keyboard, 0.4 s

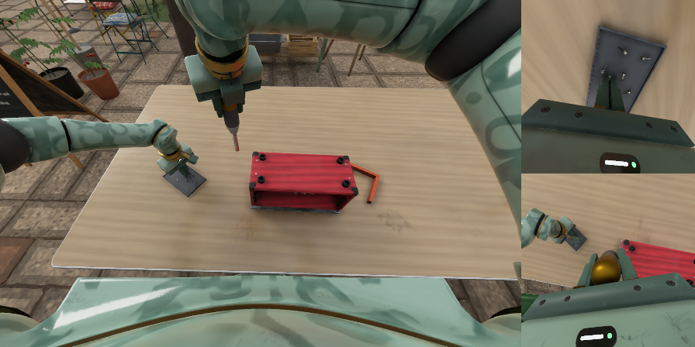R -68 239 323, -11 93 35, 94 -1 34, 34. L -293 575 372, 0 100 0, -58 0 -82, 2. Base. Head 0 57. Camera 590, 0 84 54, 100 0 0

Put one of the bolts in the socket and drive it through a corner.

R> x10 L> d9 r16 s6 q4 l3 z2
